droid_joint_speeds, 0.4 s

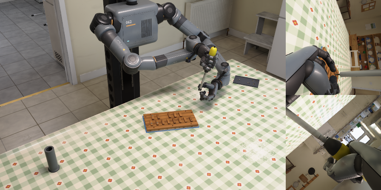R joints 60 4 -66 79 -29 -89 -16, 629 88 287, 70 -71 6, 71 68 -21, 0, tips 38 58 105, 24 36 71, 6 36 70, -12 32 64. L joints 25 46 -30 83 138 -52 32, 573 96 108, -26 -93 25, -79 35 50, 1, tips 18 -34 107, 25 -59 109, 6 -44 75, -13 -40 66. Torso joints 600. Base. Camera 1553 -823 950, -72 43 -55, 52 86 -2

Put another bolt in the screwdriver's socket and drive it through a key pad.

[-0.14, 0.30, 0.11, 0.47, -0.01, 0.03, -0.11, 1.00, 0.000, 0.000, 0.000, 0.000, -0.002, 0.000, 0.000, 0.000, 0.000, 0.000, -0.002, 0.000, -0.10, 0.13, 0.13, -0.02, 0.09, -0.17, -0.05, 0.99, 0.000, 0.000, 0.000, 0.000, 0.000, 0.000, 0.000, 0.000, 0.000, 0.000, 0.000, 0.000, 0.000, 0.000, 0.000, 0.000]
